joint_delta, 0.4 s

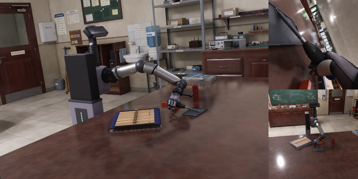R joints 14 110 98 55 100 84 -74, -29 -697 14, -37 18 -91, -91 -27 31, 0, tips 12 50 97, 17 40 99, 4 30 99, -9 38 95. Torso joints 602. Base. Camera -1496 -1586 526, 76 61 -20, 60 -79 -11

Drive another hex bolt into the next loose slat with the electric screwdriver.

R501491503481498503491500t509512494i499497500m500498500r500499500 B500500500
